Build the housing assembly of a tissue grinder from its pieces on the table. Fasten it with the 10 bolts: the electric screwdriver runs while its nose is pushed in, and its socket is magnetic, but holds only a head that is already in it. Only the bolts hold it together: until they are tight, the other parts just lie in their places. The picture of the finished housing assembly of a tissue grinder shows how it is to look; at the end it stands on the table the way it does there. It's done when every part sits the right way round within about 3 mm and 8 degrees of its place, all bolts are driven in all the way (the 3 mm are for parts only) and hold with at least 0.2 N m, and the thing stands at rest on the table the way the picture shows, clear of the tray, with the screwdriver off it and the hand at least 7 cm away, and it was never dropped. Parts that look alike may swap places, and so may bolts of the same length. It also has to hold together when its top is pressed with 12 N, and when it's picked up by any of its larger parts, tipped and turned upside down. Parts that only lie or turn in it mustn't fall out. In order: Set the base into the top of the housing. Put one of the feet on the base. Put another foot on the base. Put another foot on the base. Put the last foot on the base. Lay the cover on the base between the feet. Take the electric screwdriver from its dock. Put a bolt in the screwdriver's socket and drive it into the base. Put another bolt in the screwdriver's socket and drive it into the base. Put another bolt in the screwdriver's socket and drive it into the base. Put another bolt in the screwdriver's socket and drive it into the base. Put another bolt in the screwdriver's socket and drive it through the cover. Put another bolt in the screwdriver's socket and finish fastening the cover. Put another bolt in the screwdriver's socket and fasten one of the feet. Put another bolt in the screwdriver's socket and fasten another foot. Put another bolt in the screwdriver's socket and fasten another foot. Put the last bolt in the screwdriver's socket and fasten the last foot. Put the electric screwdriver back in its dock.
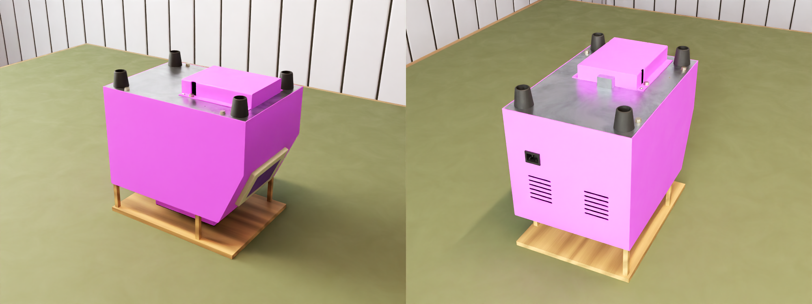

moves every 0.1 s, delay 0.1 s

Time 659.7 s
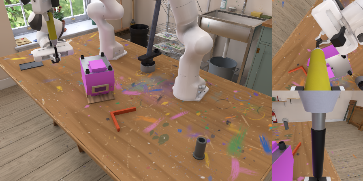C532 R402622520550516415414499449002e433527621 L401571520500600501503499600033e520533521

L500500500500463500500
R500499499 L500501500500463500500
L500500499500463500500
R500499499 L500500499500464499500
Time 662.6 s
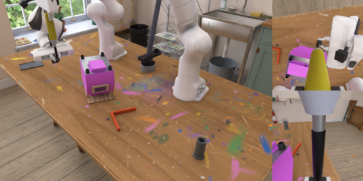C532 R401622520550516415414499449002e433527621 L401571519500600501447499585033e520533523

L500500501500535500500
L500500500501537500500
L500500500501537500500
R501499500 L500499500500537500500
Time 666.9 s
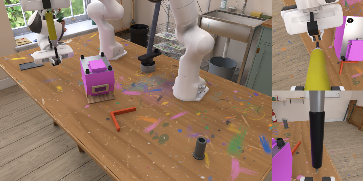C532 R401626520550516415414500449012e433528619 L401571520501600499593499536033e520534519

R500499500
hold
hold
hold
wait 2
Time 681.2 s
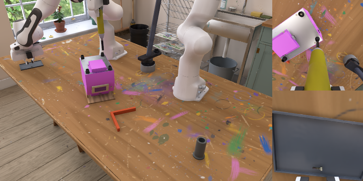C532 R320672615500600500580500560022e410548607 L453577558501600500523500597033e570515537

R500507500
R500511500 L500499500500499500500
R500513500
R500511500
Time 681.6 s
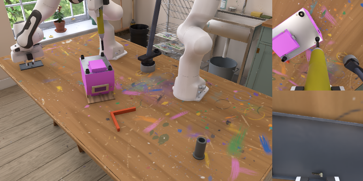C532 R320676615500600500580500560022e409549607 L453577558501600500522500598033e571515537

R500507500
R499503500
R500502499
R500502500
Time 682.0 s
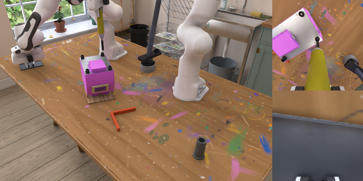C532 R320678615500600500580500560022e407551606 L453577558501600500522500598033e571515537

hold
hold
R500500500499500500497
R500500500499500500496
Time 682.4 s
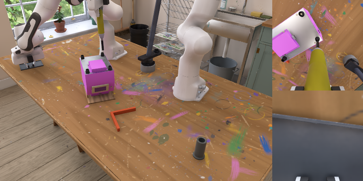C532 R320679615500600500580500560022e407552606 L453577558501600500522500598033e570515537

R500500500500500500508
R500500500501500500497
hold
hold
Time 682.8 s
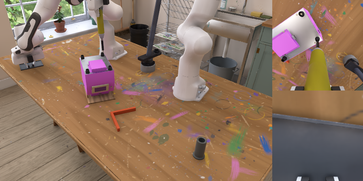C532 R320679615500600500580500560020e407552606 L453577558501600500522500598033e570515537

hold
hold
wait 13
R500498500
R500497500
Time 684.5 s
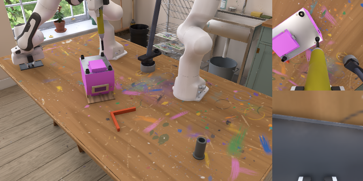C532 R320679615500600500580500560016e407552606 L453577558501600500522500598033e570515537

R498495502
R497494506
R496496508
R497501507
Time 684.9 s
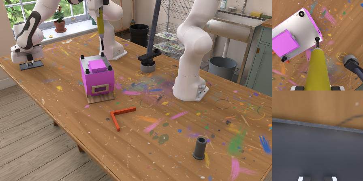C532 R319677616500600500580500560016e407551607 L453577558501600500522500598033e570515537

R498504504
R499504502
R499503500 L499499500
R499502500 L498500501
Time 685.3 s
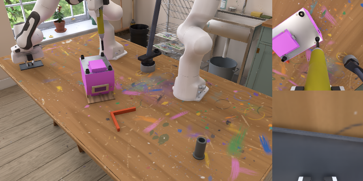C532 R318678618500600500580500560016e406551608 L453577558501600500522500598033e571515537

L498502501
R500500500499500500509 L498504500
L498505500
R500500500500500500500 L499505500
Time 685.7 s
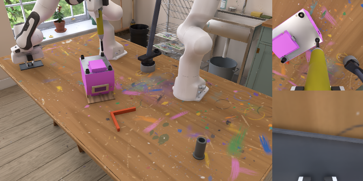C532 R318678618500600499580500560018e405552608 L452579558501600500522500598033e570515536

L500504500
L500504500
L499503500
L499502500
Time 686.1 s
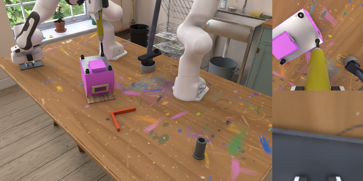C532 R318678618500600499580500560025e405552608 L452581558502600500522500598033e569515536

L499502499
R500499500 L500502499
R499496500e503500498 L501502500
R499492500 L501504500
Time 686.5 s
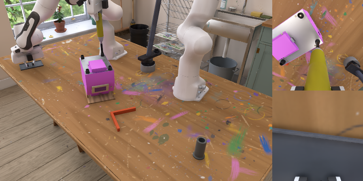C532 R318678618500600499580500560025e406552608 L452582558502600500522499598033e569515536

R500489500 L501505500
R501486501
R501489500 L500504500
R499493500 L500501500
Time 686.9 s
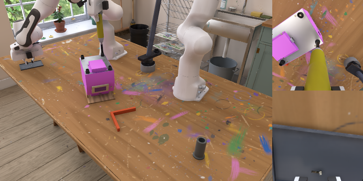C532 R318673618500600499580500560025e408549608 L452583558501600500522500598033e569515536

L500502500
hold
R500500500
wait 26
L501501500
L501500500
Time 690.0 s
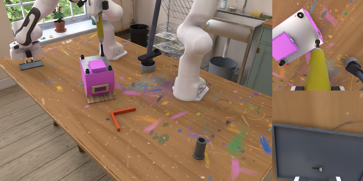C532 R318672618500600499580500560025e408548609 L452583558502600500522500598033e569515536

L501498500
L501498500
L501497500
L500496500
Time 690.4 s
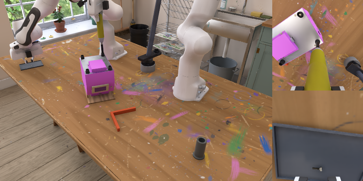C532 R318672618500600499580500560025e408548609 L452583558502600500522500598033e569515536

L500497500
L500499500
L500501500
L500501500
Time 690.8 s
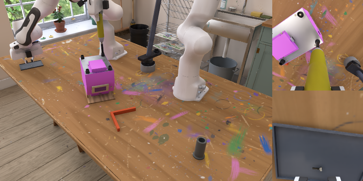C532 R318672618500600499580500560025e408548609 L452582558501600500522500598033e569515536

L500501500
L500501500
hold
hold
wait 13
